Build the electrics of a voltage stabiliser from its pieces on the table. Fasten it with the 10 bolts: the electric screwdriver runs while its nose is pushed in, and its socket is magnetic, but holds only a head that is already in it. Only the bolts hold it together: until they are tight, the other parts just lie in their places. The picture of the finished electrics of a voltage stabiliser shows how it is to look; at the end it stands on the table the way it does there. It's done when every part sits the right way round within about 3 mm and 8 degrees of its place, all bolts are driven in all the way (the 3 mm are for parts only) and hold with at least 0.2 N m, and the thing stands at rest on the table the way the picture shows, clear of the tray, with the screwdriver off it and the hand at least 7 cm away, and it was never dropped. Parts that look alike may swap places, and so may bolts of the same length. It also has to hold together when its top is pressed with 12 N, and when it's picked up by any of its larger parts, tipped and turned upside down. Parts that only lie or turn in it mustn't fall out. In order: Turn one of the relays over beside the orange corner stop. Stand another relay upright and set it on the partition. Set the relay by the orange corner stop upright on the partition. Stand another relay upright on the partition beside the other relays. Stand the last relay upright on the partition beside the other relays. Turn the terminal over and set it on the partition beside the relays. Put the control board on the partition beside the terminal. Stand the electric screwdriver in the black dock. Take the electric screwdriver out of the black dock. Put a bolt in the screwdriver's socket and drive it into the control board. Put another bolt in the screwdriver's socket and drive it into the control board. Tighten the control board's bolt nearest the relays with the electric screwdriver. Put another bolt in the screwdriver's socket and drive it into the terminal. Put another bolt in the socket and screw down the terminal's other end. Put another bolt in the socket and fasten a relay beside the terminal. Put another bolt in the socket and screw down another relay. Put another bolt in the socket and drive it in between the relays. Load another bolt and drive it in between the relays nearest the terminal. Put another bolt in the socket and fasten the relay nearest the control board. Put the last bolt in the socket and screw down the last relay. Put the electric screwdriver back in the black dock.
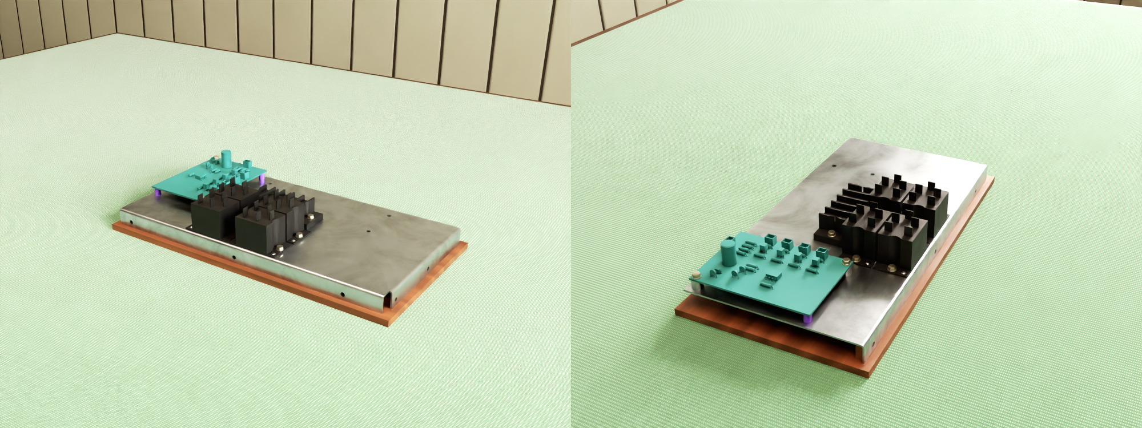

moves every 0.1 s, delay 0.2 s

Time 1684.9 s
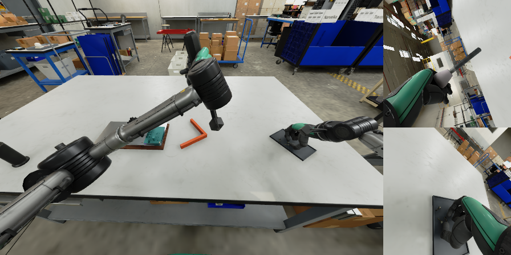C543 R609608340500600502502498600005t517532607i518561608m506543574r490540566l478539559e625561232 L503538353436530571429512431000t516437616i522453618m504469616r491464573l477464570e443563292 E502529

L528498491501499497500
L521498493e517491501
L511498495
L503498498500500499500
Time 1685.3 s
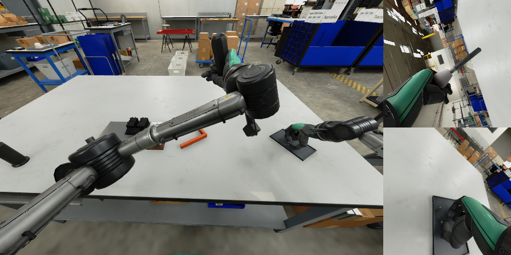C543 R609608340500600502502498600005t517532607i518561608m506543574r490540566l478539559e625561232 L518538348435530569432516429000t516437616i522453618m504469616r491464573l477464570e457560293 E502529

hold
hold
hold
L500499499
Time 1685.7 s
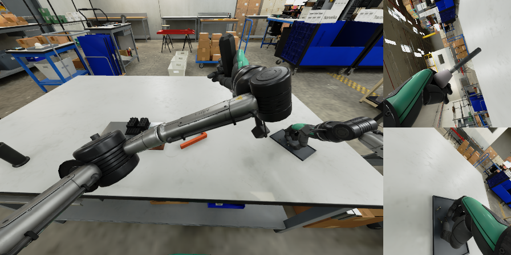C543 R609608340500600502502498600005t517532607i518561608m506543574r490540566l478539559e625561232 L521538347435530569432517429000t516437616i522453618m504469616r491464573l477464570e459558293 E502529

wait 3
R500500500
R500501500
R500502499
Rt500505500i500495500
hold
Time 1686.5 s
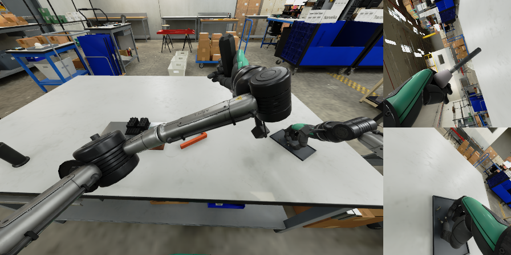C543 R609608340499600502502498600005t517532607i518561608m506543574r490540566l478539559e625561232 L521538347435530569432517429000t516437616i522453618m504469616r491464573l477464570e459559293 E502529

R500501500i500495500
Ri501495500
Ri500495500
Rt500501500i500495500
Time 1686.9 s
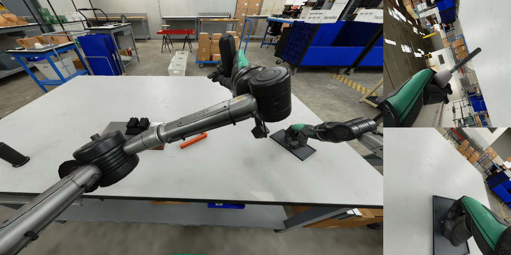C543 R609609340499600502502498600000t517537607i519556608m506543574r490540566l478539559e625561232 L521538347435530569432517429000t516437616i522453618m504469616r491464573l477464570e459559293 E502529

Rt500502500i500497500
Rt500504500
Rt500501499
Rt501502498i501498498m500500498r500500498l501501499
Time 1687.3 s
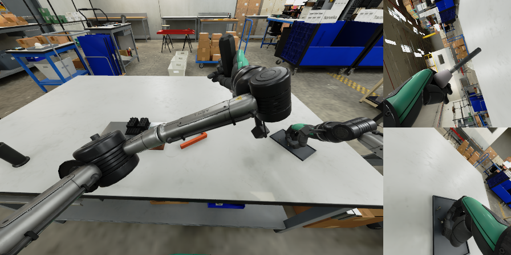C543 R609608341499600502502498600000t517538607i519552608m506543574r490540566l478539559e625561232 L521538347435530569432517429000t516437616i522453618m504469616r491464573l477464570e459559293 E502529

Rm500500497r500500497l501501498
Ri501497499m500500497l501500497e498506499
Rm500500497r500500497l500500498
Rm500500497l500500498
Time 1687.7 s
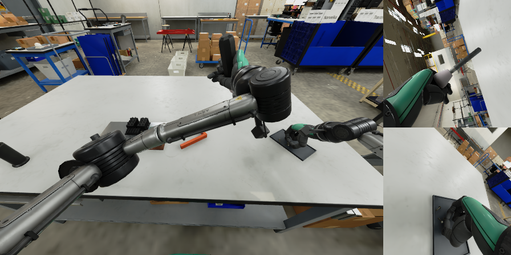C543 R609609340499600502502498600000t518539606i520552607m506543572r490540564l479540558e625561232 L521538347435530569432517429000t516437616i522453618m504469616r491464573l477464570e459559293 E502529

Rr500501498
Ri500498499l500501499
R500499500t500502500
R500497500
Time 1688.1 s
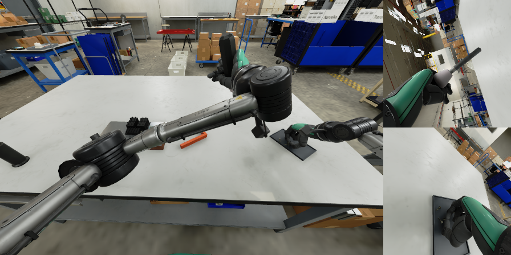C543 R609608340499600502503498600000t518538606i520551608m506543569r490541561l479540555e624562232 L521537347435530569432517429000t516437616i522453618m504469616r491464573l477464570e459558293 E502529

R500495500
R500494500i500498499m500500501r499500501l500499501
Rt500501499
hold
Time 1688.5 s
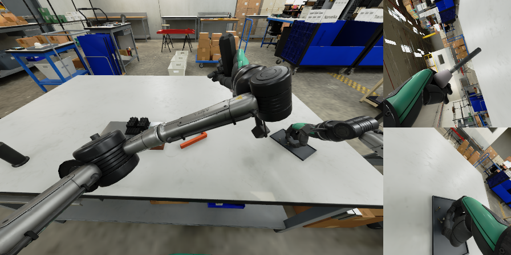C543 R609607340499600501503499600000t518539606i520551608m506543568r490541561l479540555e624562232 L521538347435530569432517429000t516437616i522453618m504469616r491464573l477464570e459558293 E502529

R500499499
Rm500500501
hold
hold
Rr500500501
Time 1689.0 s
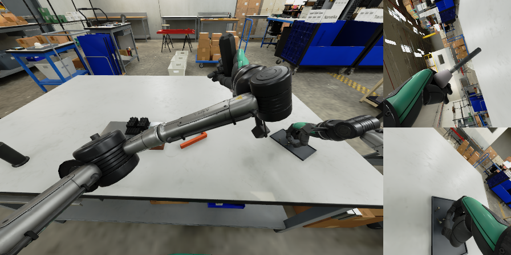C543 R609607340500600502502498600000t518538606i519551608m506543569r490541562l479540556e625562232 L521538347435530569432517429000t516437616i522453618m504469616r491464573l477464570e459558293 E502529

hold
hold
Rt500501500
Rl500500501
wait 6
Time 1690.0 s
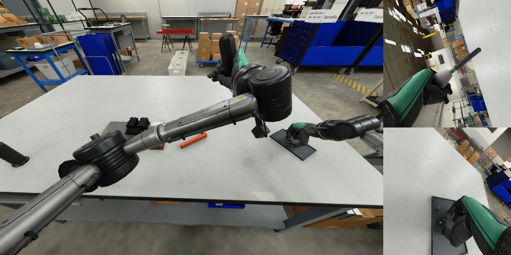C543 R609607340499600502502498600000t518538607i519551608m506543570r490541563l478539557e625562232 L521538347435530569432517429000t516437616i522453618m504469616r491464573l477464570e459558293 E502529

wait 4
R500498500
R499489500
R498478500
R493472500500499506500
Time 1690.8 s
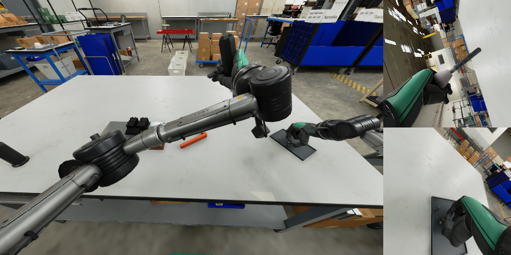C543 R609606340499600502502498600000t518538607i519551608m506543570r490541563l478539557e625562232 L521538347435530569432517429000t516437616i522453618m504469616r491464573l477464570e459558293 E502529

R486473500500498513500
R479480501500497518500
R476486502500496519500
R476490502499496519500
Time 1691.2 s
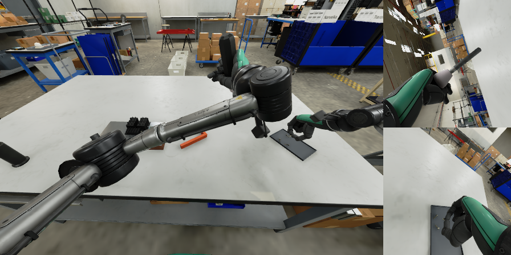C543 R605597341491600502501498600000t518538607i519551608m506543570r490541563l478539557e625560233 L521537347435530569432517429000t516437616i522453618m504469616r491464573l477464570e459558293 E502529

R477491502499496519500
R477493502499496519500
R478494502498496519500
R479494502498496519500
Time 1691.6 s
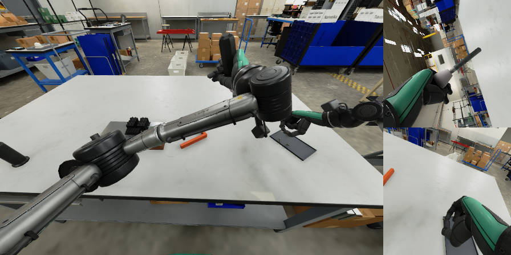C543 R593591342461592499495499600000t518538607i519551608m506543570r490541563l478539557e623564235 L521538347435530569432517429000t516437616i522453618m504469616r491464573l477464570e459558293 E502529

R480494502498496519500
R480494501498496518500
R480494502498496518500
R480494502497496519500
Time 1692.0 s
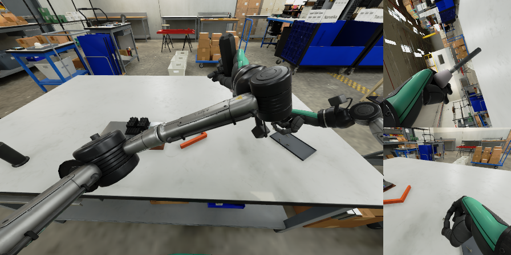C543 R583588342438578494490500599000t518538607i519551608m506543570r490541563l478539557e619570239 L521538347435530569432517429000t516437616i522453618m504469616r491464573l477464570e459558293 E502529

R480495501497496519500
R480494502497497518500
R480494502496497518500
R479494502496496518500
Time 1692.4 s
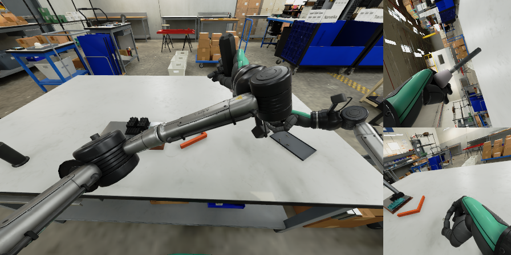C543 R575586343421561488484500599000t518538607i519551608m506543570r490541563l478539557e613576243 L521538347435530569432517429000t516437616i522453618m504469616r491464573l477464570e459558293 E502529

R477495502496496519500
R476495502496496519500
R475495501496496518500
R473494500495496518500
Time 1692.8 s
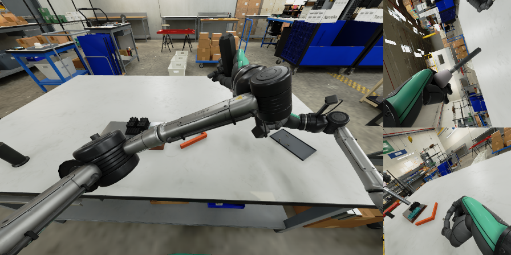C543 R566582344409537481479500598000t518538607i519551608m506543570r490541563l478539557e607581248 L521538347435530569432517429000t516437616i522453618m504469616r491464573l477464570e459558293 E502529

R472493500495497518500
R472493499495497517500
R473494498495497515500
R477495497496498511500 L502504500
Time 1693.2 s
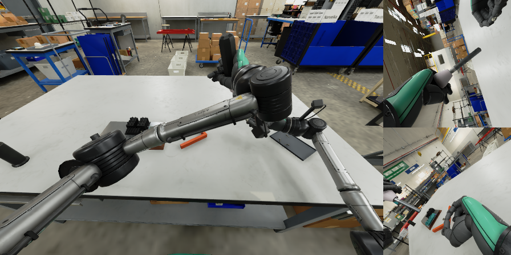C543 R553579344404507473473500596000t518538607i519551608m506543570r490541563l478539557e599587251 L521538347435530569432517429000t516437616i522453618m504469616r491464573l477464570e459558293 E502529

R482494496498499507500e494504497 L505511501e500497500
R490496496 L507516502e498493502
R497498497 L506515503
L503510502499499500500
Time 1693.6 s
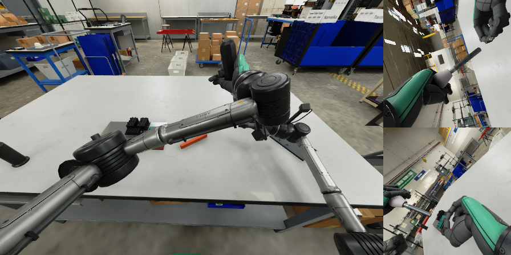C543 R545576343405492471471501596000t518538607i519551608m506543570r490541563l478539557e593591251 L522541348435530569432517429000t516437616i522453618m504469616r491464573l477464570e459559293 E502529

R500499500
L500499499
hold
hold
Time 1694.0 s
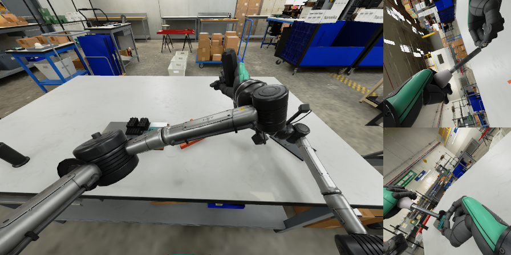C543 R544576343405492471471501596000t518538607i519551608m506543570r490541563l478539557e593591250 L523545349434530569433516428000t516437616i522453618m504469616r491464573l477464570e459558293 E502529

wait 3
Rt500503498i501497498
Rt500508496i501493495m500501499r500500499l501500499
Rt501513493i502489492m500501498r500500497l501501498
Rt502514492i502488491m500500497
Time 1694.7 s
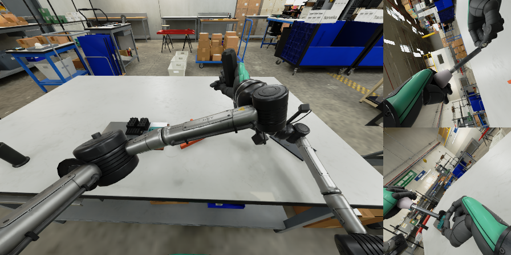C543 R544576343405492471471500596000t518538607i520551608m506543570r490541563l478539557e593591251 L523545349434530569433516428000t516437616i522453618m504469616r491464573l477464570e459558293 E502529

Rm500500497r500500497l500501498
Rm500500497r500501497l500500498
Rm500500497l500501498
Rm500500497r500501498l500501498
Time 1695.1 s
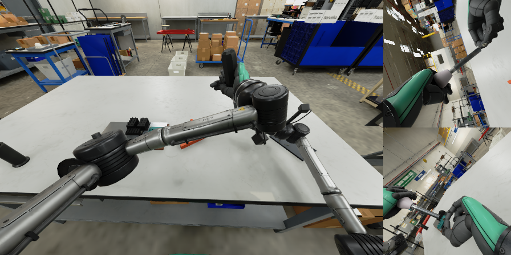C543 R544576343405492471471501596000t517539607i519551608m506544567r490541560l479541554e593591251 L523545349434530569433516428000t516437616i522453618m504469616r491464573l477464570e459558293 E502529

Rm500501498r500501498l500501498
hold
Rm500501499r500501499
Rr500501499
hold
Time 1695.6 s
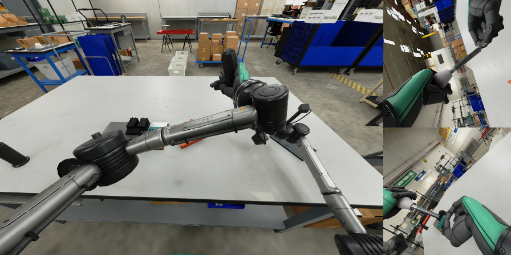C543 R544576343405492471471501596000t517539607i519551608m506545563r490543556l478542551e593591251 L523545349434530569433516428000t516437616i522453618m504469616r491464573l477464570e459558293 E502529

hold
hold
Ri503487491
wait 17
L501500500
L502503500
L502504499
L502503499
L501502499
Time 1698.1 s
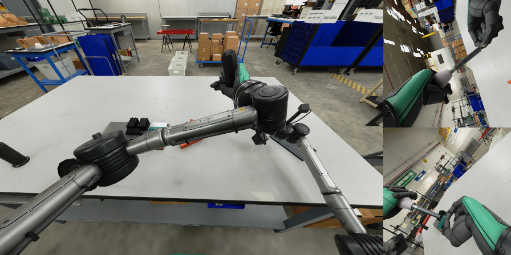C543 R544576343405492471471500596000t517539607i519551608m506545563r490543556l478542551e593591251 L524546349434530569433516428000t516437616i522453618m504469616r491464573l477464570e459558293 E502529

L501501500
L500500500
L501500499
hold
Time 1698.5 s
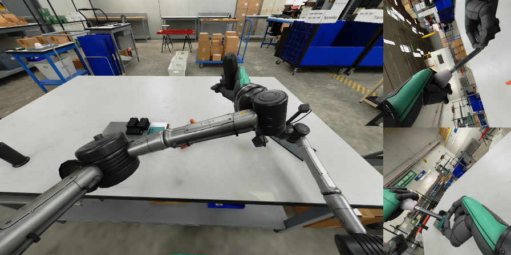C543 R544576343405492471471500596000t517539607i519551608m506545563r490543556l478542551e593591251 L524547349434530569433516428000t516437616i522453618m504469616r491464573l477464570e459559293 E502529

L501499499500500499500
hold
L502498500499500502500e501494502
Rt502514491 L504496501498500504500
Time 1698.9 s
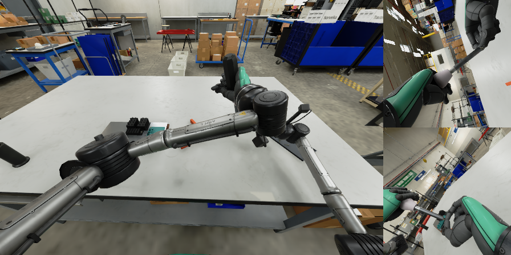C543 R544576343405492471471501596000t517539607i519551608m506545563r490543556l478542551e593591251 L525548349434530569433517428000t516437616i522453618m504469616r491464573l477464570e459559293 E502529

L505495501498500505500e505489503
R500499499 L505496501498500504500
L504496501498500504500e505490503
L504496500498500504500
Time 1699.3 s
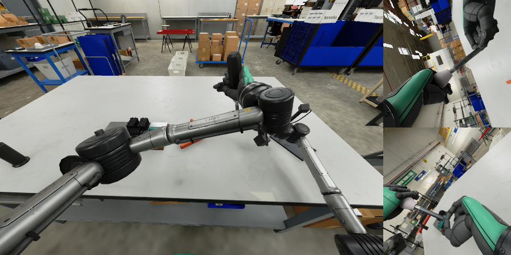C543 R544576343405492471471500596000t517539607i519551608m506545563r490543556l478542551e593591251 L526547349432527568432511428000t516437616i522453618m504469616r491464573l477464570e461556293 E502529

L505496501498500505500e505489502
L506496501498500505500
L506496501498500504500
L505497500498500504500e505490501
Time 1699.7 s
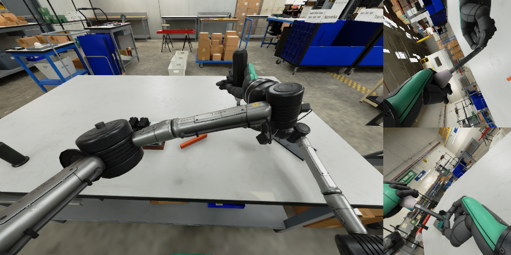C543 R544576343405492471471500596000t517539607i519551608m506545563r490543556l478542551e593591250 L528545350430524568431504428000t516437616i522453618m504469616r491464573l477464570e463552294 E502529

L505496501499500504500
L506496501499500504500
L506497501498501504500e506491500
L504497500498501503500
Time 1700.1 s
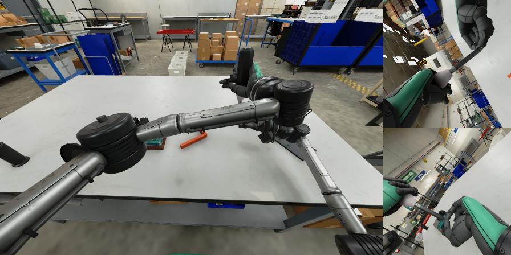C543 R544576343405492471471500596000t517539607i519551608m506545563r490543556l478542551e593591250 L530544351429520567431498427000t516437616i522453618m504469616r491464573l477464570e466548294 E502529

L501498500e501491501
hold
hold
hold
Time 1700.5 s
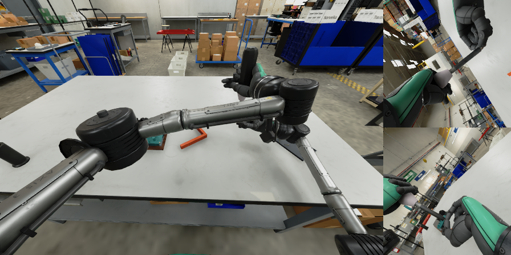C543 R544576343405492471471500596000t517539607i519551608m506545563r490543556l478542551e593591251 L532544351428518567431494428000t516437616i522453618m504469616r491464573l477464570e467545295 E502529

L500499499
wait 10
L501499500500502499500
L502499502500508500500
L503499503501514500500
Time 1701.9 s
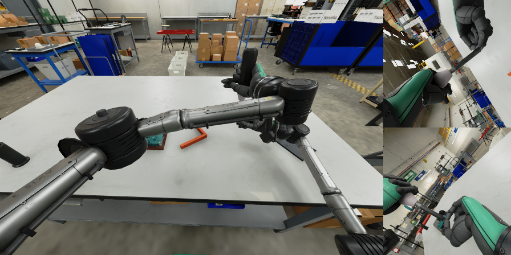C543 R544576343405492471471500596000t517539607i519551608m506545563r490543556l478542551e593591251 L532544351428518567431494428000t516437616i522453618m504469616r491464573l477464570e467544295 E502529

L504499504502516499500
L504498504502517499500
L505498503501517500500
R499498499500499500500 L505498503501517500500
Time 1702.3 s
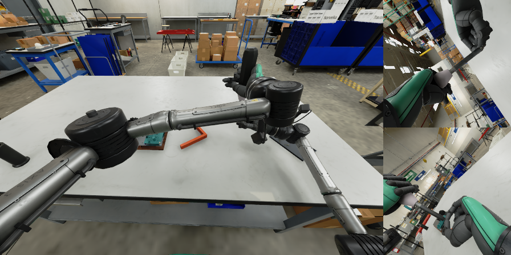C543 R545576343405492471471501596000t517539607i519551608m506545563r490543556l478542551e593591250 L534544353440517579420495440000t516437616i522453618m504469616r491464573l477464570e460546296 E502529

L505498503501517500500
L505498503502517500500
L505499502502517499500
L505499502501517499500
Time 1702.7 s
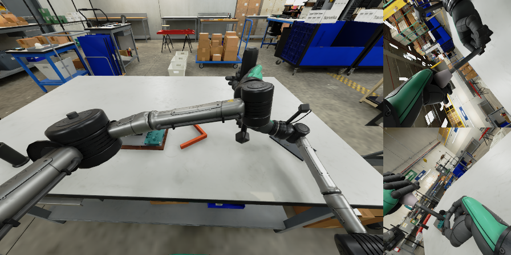C543 R544576343405492470470501595000t517539607i519551608m506545563r490543556l478542551e593591251 L537544355461514591408495462000t516437616i522453618m504469616r491464573l477464570e450547297 E502529

L505498502501518500500
L506498501502518500500
L506498501502517500500
L506498501501517500500
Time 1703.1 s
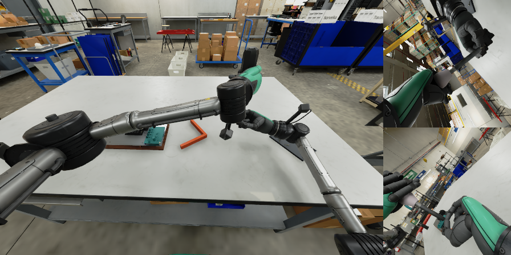C543 R545576343405492470470501595000t517539607i519551608m506545563r490543556l478542551e593591251 L539543356482513598402495483000t516437616i522453618m504469616r491464573l477464570e441548296 E502529

R500499500 L506498500501517500500
L506498500501517500500
L506498499501517500500
L506498499501518500500
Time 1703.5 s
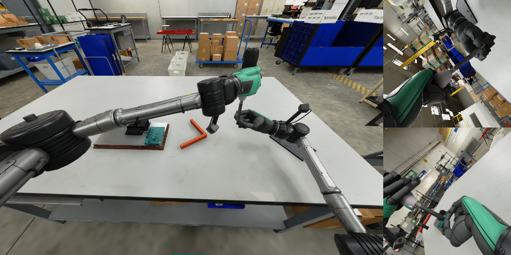C543 R544576343405492470470500595000t517539607i519551608m506545563r490543556l478542551e593590251 L543543357510509599401495510000t516437616i522453618m504469616r491464573l477464570e433547296 E502529

L506498498501518500500
L505498498501515500500
L502498499500509500500
hold
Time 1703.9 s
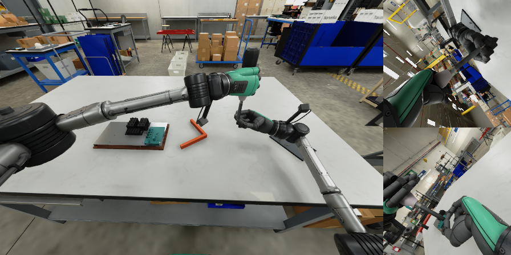C543 R544576343405492470470500595000t518539607i519551608m507545563r490543556l478542551e593590251 L547543356534507594407493535000t516437616i522453618m504469616r491464573l477464570e428541295 E502529

L500499499
hold
Le504527499
hold
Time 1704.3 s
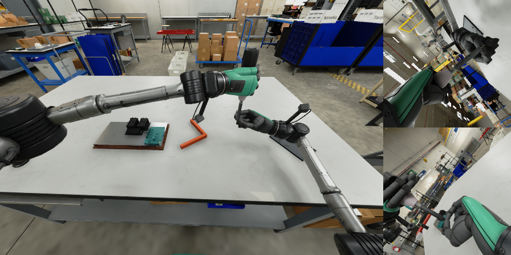C543 R544576343405492470470501595000t518539607i519551608m507545563r490543556l478542551e593590251 L548542356542506591410493542000t516437616i522453618m504469616r491464573l477464570e427538295 E502529

hold
hold
hold
hold
